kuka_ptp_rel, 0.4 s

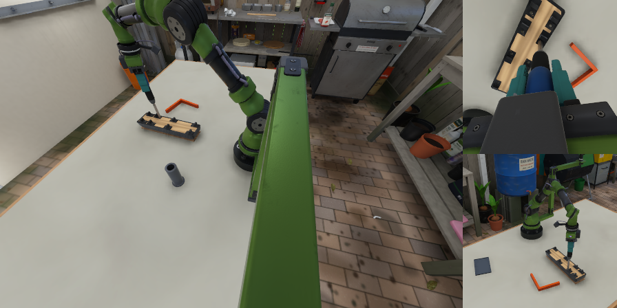R joints -8 35 -34 71 -7 94 -89, 492 -100 209, 4 3 -100, 59 -81 0, 35. Camera -3 427 540, 14 -60 -78, -97 -23 0

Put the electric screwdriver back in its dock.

PTP_REL {A1 -7.76, A2 -6.57, A3 -2.44, A4 10.53, A5 -0.44, A6 -11.91, A7 8.18}
GRIP(0.0)
